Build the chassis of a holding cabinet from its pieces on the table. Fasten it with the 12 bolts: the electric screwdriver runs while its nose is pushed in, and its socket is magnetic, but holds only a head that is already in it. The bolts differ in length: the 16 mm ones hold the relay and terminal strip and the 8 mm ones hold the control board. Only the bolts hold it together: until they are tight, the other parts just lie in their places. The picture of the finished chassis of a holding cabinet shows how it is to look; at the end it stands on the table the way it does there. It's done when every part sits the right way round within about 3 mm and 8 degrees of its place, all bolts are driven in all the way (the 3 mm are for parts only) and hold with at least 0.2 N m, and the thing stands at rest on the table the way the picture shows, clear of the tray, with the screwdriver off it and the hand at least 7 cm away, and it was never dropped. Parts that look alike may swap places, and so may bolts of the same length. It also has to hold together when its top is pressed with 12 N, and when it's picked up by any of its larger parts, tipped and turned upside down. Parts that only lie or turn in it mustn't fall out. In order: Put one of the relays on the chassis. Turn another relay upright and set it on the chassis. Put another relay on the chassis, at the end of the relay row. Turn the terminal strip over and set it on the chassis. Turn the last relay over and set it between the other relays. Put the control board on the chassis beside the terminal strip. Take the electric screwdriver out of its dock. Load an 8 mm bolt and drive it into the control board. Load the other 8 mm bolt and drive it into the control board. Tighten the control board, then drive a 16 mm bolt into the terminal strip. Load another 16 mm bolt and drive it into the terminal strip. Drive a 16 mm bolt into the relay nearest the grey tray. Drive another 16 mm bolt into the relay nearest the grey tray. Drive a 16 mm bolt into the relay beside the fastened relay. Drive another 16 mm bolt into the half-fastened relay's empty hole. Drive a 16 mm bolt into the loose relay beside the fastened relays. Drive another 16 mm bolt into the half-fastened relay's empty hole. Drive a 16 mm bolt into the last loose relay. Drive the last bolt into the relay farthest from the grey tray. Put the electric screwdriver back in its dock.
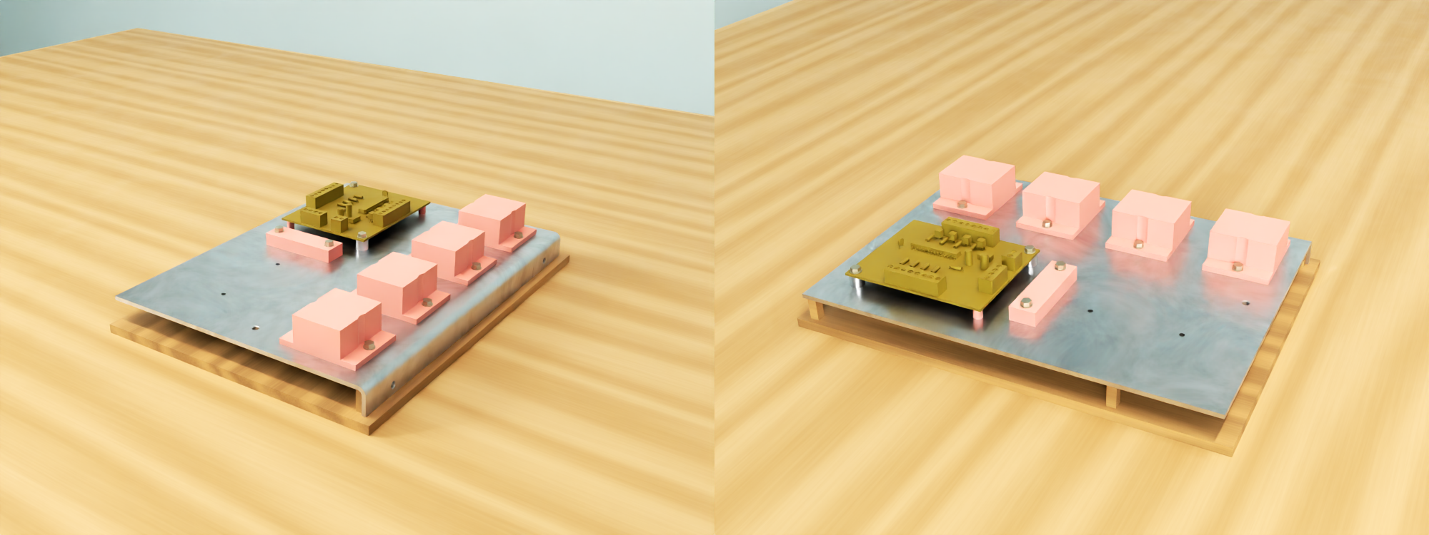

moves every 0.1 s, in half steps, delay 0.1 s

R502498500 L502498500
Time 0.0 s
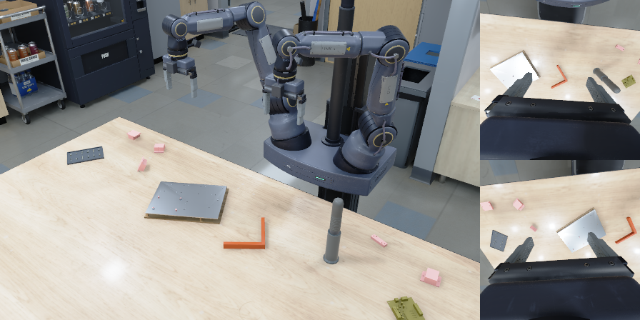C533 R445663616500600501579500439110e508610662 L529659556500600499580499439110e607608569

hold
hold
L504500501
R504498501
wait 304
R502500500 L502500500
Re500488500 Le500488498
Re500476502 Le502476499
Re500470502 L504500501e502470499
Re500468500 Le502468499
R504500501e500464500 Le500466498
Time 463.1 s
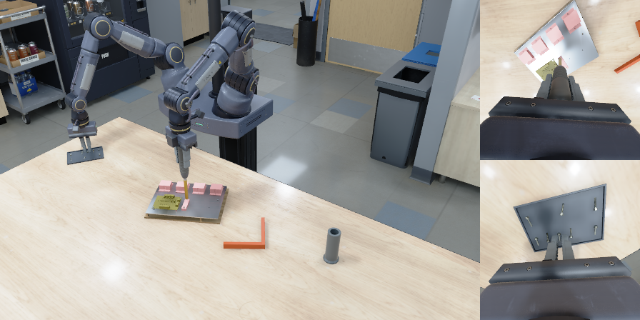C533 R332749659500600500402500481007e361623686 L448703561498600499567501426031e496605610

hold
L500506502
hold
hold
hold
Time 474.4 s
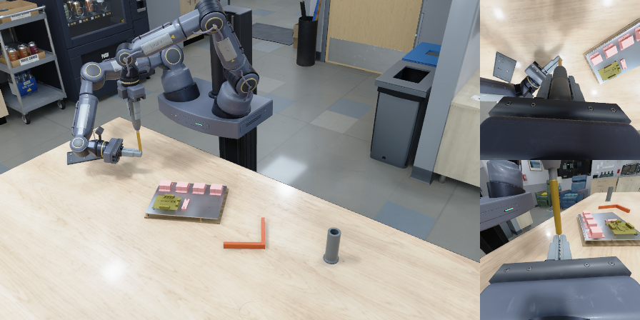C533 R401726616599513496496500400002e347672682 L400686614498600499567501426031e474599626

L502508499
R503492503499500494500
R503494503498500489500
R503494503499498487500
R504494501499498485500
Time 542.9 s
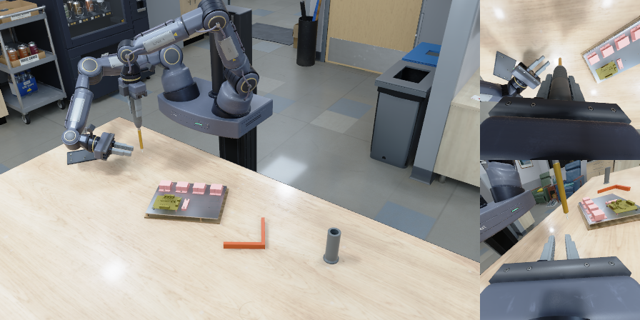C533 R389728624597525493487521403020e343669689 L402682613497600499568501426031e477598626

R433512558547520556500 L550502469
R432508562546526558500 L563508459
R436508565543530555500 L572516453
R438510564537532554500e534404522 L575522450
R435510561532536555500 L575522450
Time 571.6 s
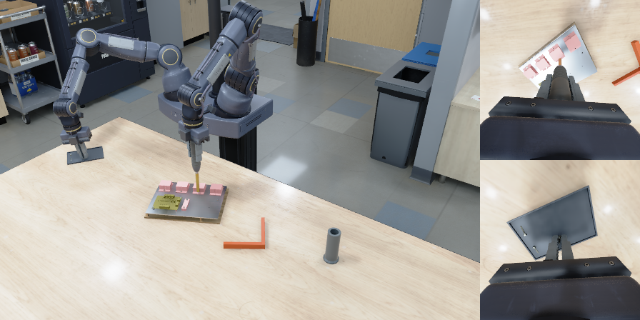C533 R332749646512599501599488503006e340646709 L457705572497600499568501426031e503600617

R500500500e497508505
hold
hold
hold
hold
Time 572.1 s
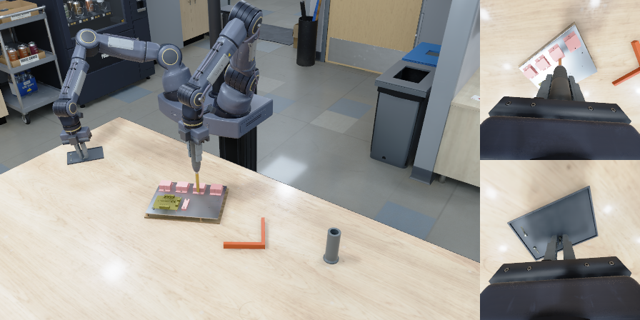C533 R332749646512599501599488503010e339647709 L457705572497600499568501426031e503599617

hold
R502498500
hold
hold
hold
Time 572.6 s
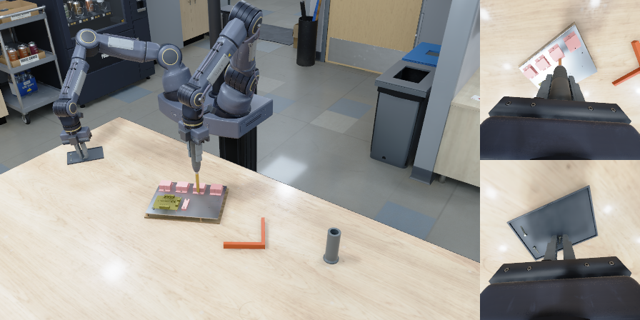C533 R332749646512599501599488503010e339647709 L457705572497600499568501426031e503599617

hold
hold
hold
hold
hold
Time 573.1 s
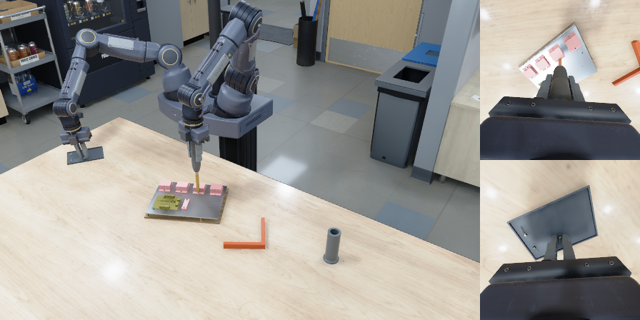C533 R332749646512599501599488503010e339647709 L457705572497600499568501426031e503599617

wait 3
R500498500500502502500 L501506502
R500498498499504506500
R499498494500504510500 L501508502
R500500492501506515500
R500500492501506515500 L504508501
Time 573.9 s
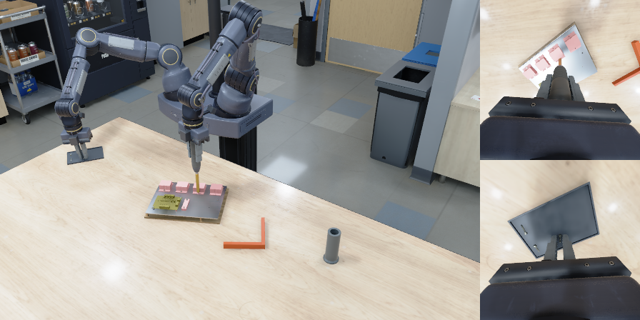C533 R331749645506600501600494501010e340645708 L457706573498600498568500426031e503599617

R501500494500506510500 L504508501
R500502500499504506500
hold
R501502502 L503508503
hold
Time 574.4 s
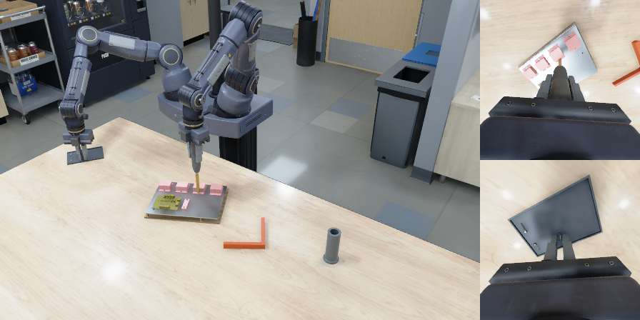C533 R331749644500600500600500497010e341642706 L457706573497600498568501426031e503600617

L501508502
hold
L502510500
hold
hold
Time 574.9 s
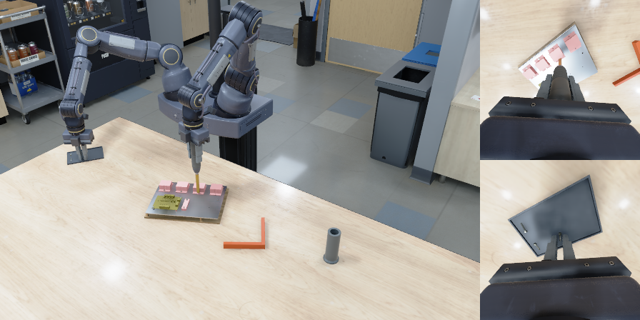C533 R331749644500600500600500497010e341642706 L457706572497600498568501426031e503600617

L501510502
hold
hold
hold
hold
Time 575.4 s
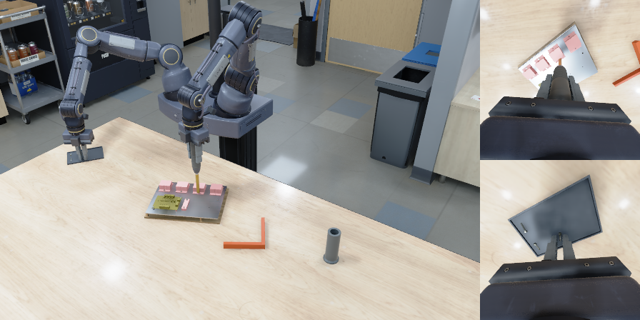C533 R331749644500600500600500497010e341642706 L457706573498600498568500426031e502600617

hold
hold
hold
hold
L501508502
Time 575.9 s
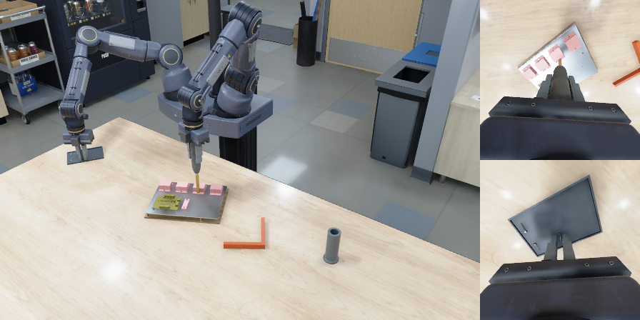C533 R331749644500600500600500497010e341642706 L457707573498600498568500426031e502600617

hold
hold
hold
hold
hold
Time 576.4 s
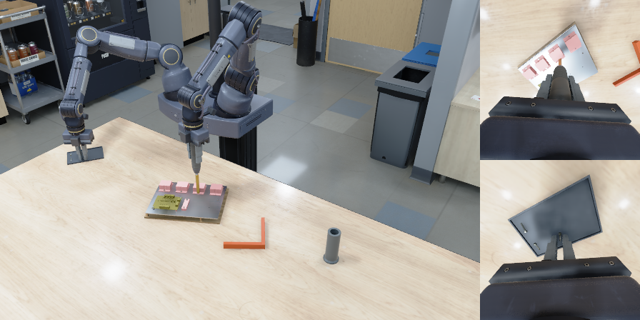C533 R331749644500600500600500497010e341642706 L457707573498600498568500426031e502600617

R501502502500500500490
hold
L502508500
hold
hold
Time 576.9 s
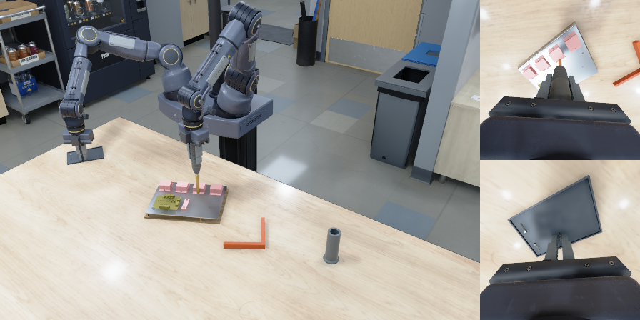C533 R331749644500600500600500497002e341642706 L457707572498600498568500426031e502600617

hold
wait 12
L504506501
L506500501500496502500
L505496503500492500500
L503496503500492500500
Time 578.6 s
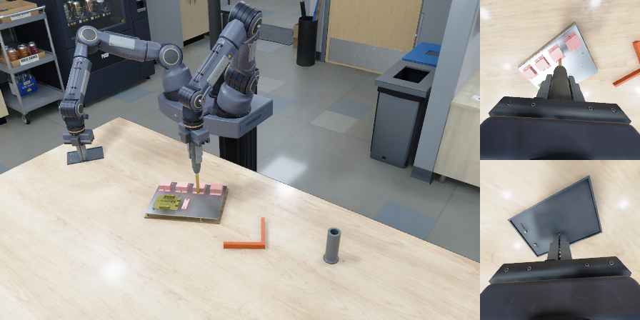C533 R331749644500600500600500497002e341642706 L457706572497600498568501427031e503600617

L503496503
L503492503500498500500
L503490505
L503488503
L501490502
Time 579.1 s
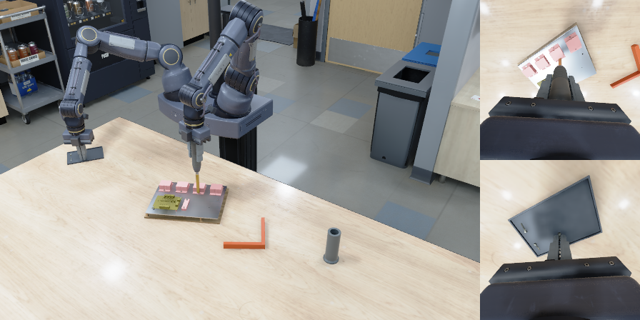C533 R331749644500600500600500497002e341642706 L457705573496600498571501430031e503599618

L501494502
hold
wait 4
R501498502 L501496502
R501492502 L500494502
R506482501500502498500 L500488502
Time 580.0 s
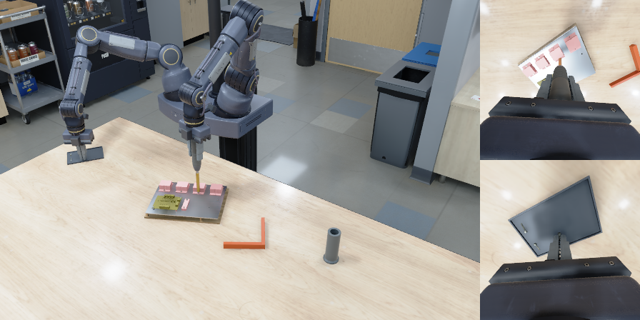C533 R331749644500600500600500497002e341642706 L457704573497600498571501430031e504599619

R511474498501504496500 L501482502
R520468492503512488500 L501476504
R538464486503524478500 L496472507
R554468480505534468500 L484468515
R568476473507542461500 L471466526
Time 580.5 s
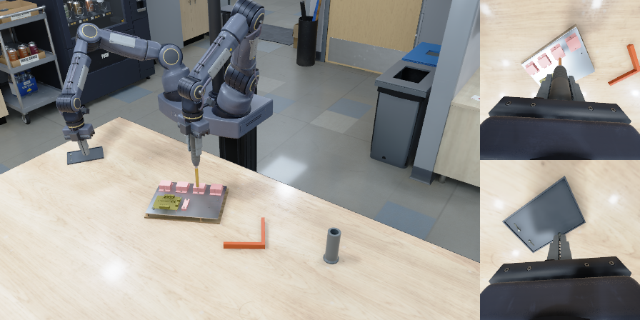C533 R338741642512599502598488483002e342640706 L456699574497600498571501430031e505597621

R579484469511548453500 L454466539
R588482467516550450500e492544482 L435470549500502500500
R588480467522548450500 L428474555
R584482464526546451500 L427474559500502500500
R585482462530546450500 L421472564
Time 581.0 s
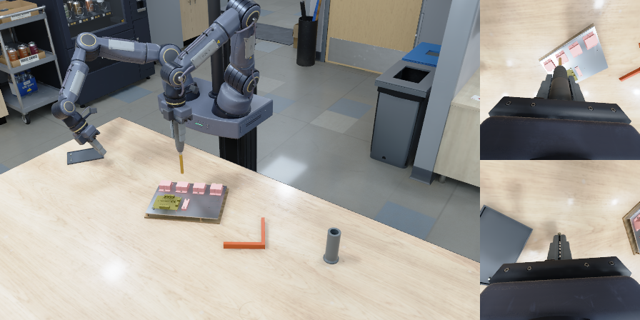C533 R360736633554584501567458440002e341648702 L441691585497600498571501429031e501595624

R587482463535542449500e499558469 L418472563500502500500
R586480465537538449500 L418472561500504500500e458504496
R584480466541534448500 L420472561
R583478468545530447500 L422470562
R585474469547526447500 L421464558501502502500
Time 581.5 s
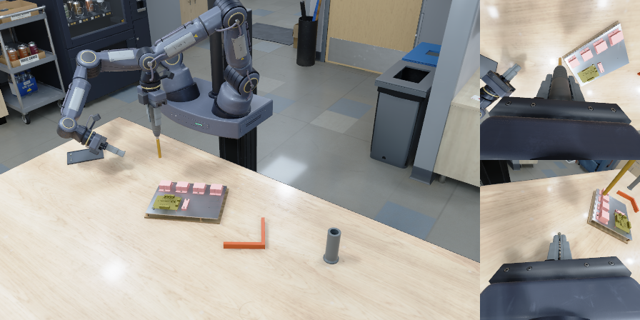C533 R383731623587549499519466408002e341663693 L418684602498600498569500428031e490596625

R578478473544520451500 L428470553
R563480476538514462500 L442474544500502500500
R545484482527510471500 L457478533
R529488488517506481500 L472486522
R517492496509504490500 L487494513
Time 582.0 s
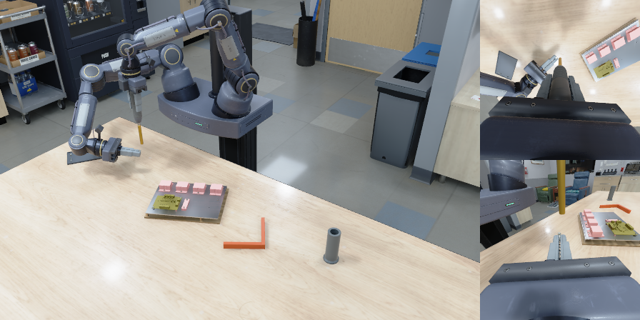C533 R400726617599515497497497400002e345676686 L401677614498600498568500427031e478597627

L497496505
hold
hold
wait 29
L502502500
L502512499
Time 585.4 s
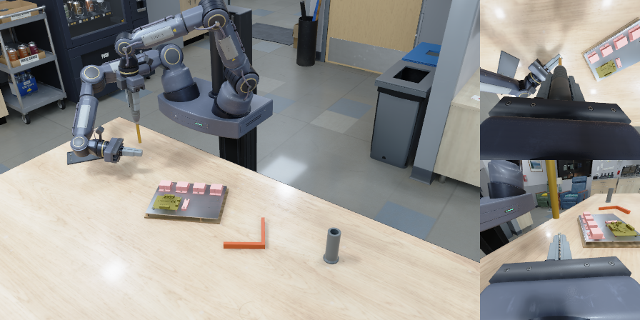C533 R401726616599512496496500400002e345677685 L400677615497600499568501427031e477597627

L503522497
L503524497
L502520499
L501516502
L501512504
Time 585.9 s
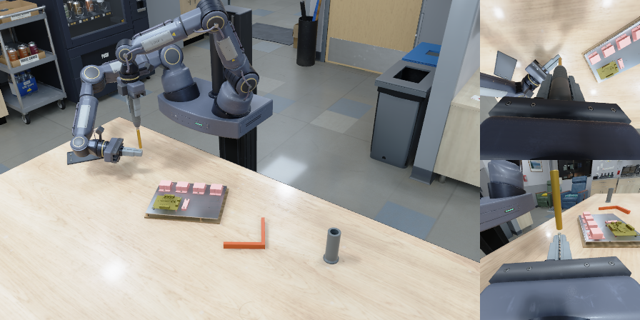C533 R401726616599512496496500400002e345677685 L400683614497600499568501427031e475598626

L501506502
L501504502
L501508502
L504510501
L504510501
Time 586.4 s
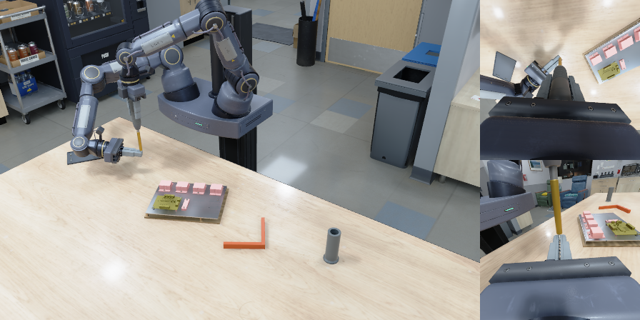C533 R401726616599513496496500400002e345677685 L400685614498600498568501427031e474599626

L504510501
L501510502
R502492500501500496500
R504494501500500492500
R506494501499500487500
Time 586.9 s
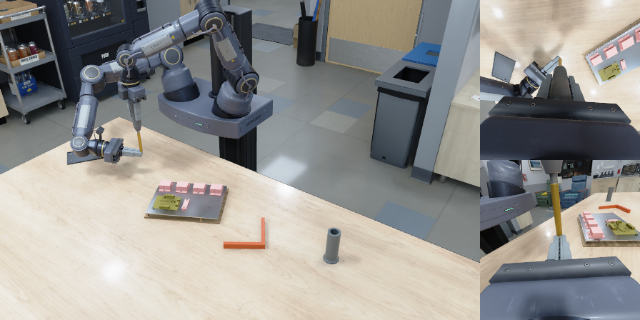C533 R401726616599513496496500400001e345677685 L400687614498600498568500427031e474599626

R504494501499500485500
R504494501499500485500
R504496501499500487500
R502496500498500491500
hold
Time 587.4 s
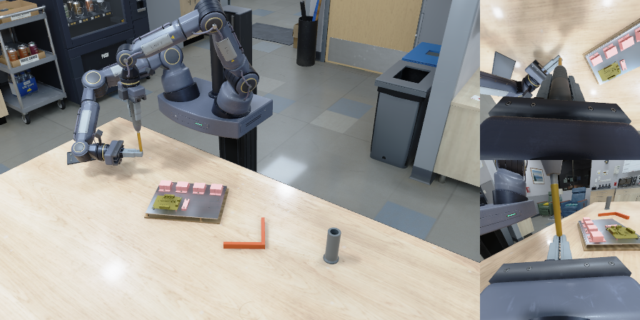C533 R402726616600502496496500400002e346683685 L400687614497600498568500427031e474599626

R504494501500500498500 L504502501
L504496501
R502496500 L504494501
hold
hold
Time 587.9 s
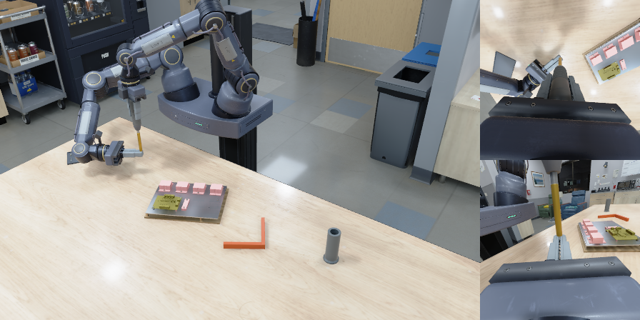C533 R402726616600500496496500400002e347684685 L400686614497600498568501427031e474599626

hold
hold
L502498500
hold
hold
R501498502500500500515
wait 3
